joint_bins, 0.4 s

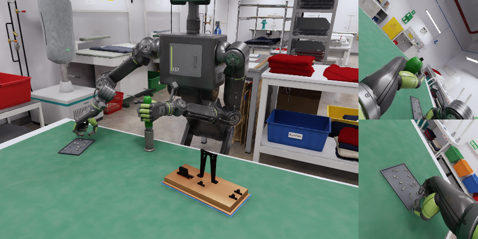R joints 17 52 -34 120 15 -98 89, 414 -341 25, 0 1 -100, 64 -77 0, 6, tips 18 32 106, 18 63 108, 6 43 74, -10 40 66, -21 39 60. L joints -16 -3 -43 119 116 18 -46, 375 -103 197, 49 -87 6, -86 -50 -12, 0, tips 35 -60 104, 20 -36 72, 6 -37 73, -10 -33 70, -23 -32 68. Torso joints 390. Base. Camera 1270 567 562, -83 -42 -36, -46 89 1

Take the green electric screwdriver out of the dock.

128 128 128 128 128 128 128 18 128 128 128 128 128 128 128 128 128 128 128 128 128 128 128 152 136 109 149 160 170 103 0 129 128 129 128 127 126 128 127 125 128 125 126 129 129 127 128 128 128 128
